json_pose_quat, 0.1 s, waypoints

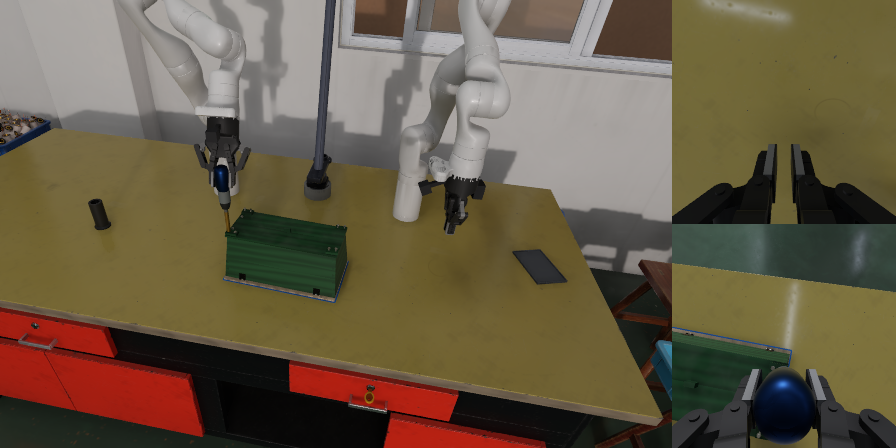R 473 -143 303, 43 6 -90, 13 -99 0, 35. L 432 422 232, 0 0 -100, -99 -17 0, 11. Camera 1310 262 809, -81 -11 -58, -17 98 5
{"right": {"position": [0.473, -0.143, 0.303], "rotation": [0.014, -0.973, -0.066, -0.222], "gripper": 0.035}, "left": {"position": [0.432, 0.422, 0.232], "rotation": [0.000, 0.766, -0.643, 0.003], "gripper": 0.011}}

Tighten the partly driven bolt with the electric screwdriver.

{"right": {"position": [0.473, -0.143, 0.299], "rotation": [0.016, -0.974, -0.061, -0.218], "gripper": 0.025}, "left": {"position": [0.432, 0.422, 0.233]}}
